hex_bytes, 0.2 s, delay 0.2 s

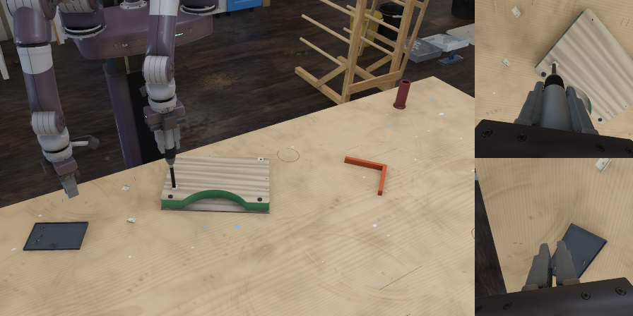R -456 798 873, 0 100 0, 61 0 -79, 12. L -190 702 947, 0 100 -1, 88 0 47, 32. Base. Camera 899, 0 62 78, 100 1 0

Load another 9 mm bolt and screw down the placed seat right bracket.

800800800800800800DF38008047E88057FB7E7C3B800800800
